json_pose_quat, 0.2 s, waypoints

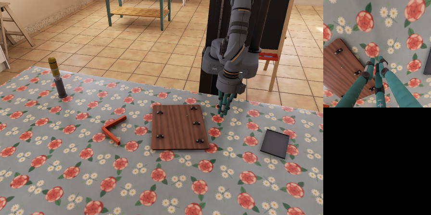R 469 58 60, 1 -4 -100, -47 88 -4, 15. Base. Camera 1398 66 766, -76 -24 -60, -30 95 -1
{"arm": {"position": [0.469, 0.058, 0.060], "rotation": [0.000, 0.241, -0.970, 0.020], "gripper": 0.015}, "base": [0.000, 0.000, 0.000]}

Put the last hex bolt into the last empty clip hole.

{"arm": {"position": [0.470, 0.043, 0.059], "rotation": [-0.002, 0.089, -0.996, 0.020]}}
